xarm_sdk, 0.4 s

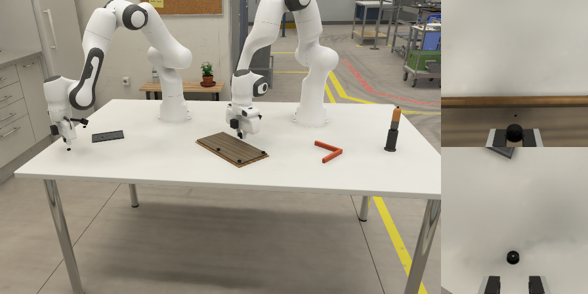R 491 -738 807, 0 0 -100, 66 75 0, 27. L 372 32 810, 1 0 -100, 72 69 0, 15. Camera 1842 161 1439, -90 -14 -42, -14 99 -3
right.set_servo_cartesian([490.9, -737.8, 807.0, -179.9, -0.3, 138.8])
right.set_gripper_position(289)
left.set_servo_cartesian([371.5, 32.3, 809.9, 179.8, 0.5, 133.7])
left.set_gripper_position(161)

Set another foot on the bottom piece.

right.set_servo_cartesian([489.8, -738.2, 792.9, -179.9, -0.3, 138.8])
left.set_servo_cartesian([372.1, 32.2, 799.1, 179.8, 0.5, 133.7])
left.set_gripper_position(97)
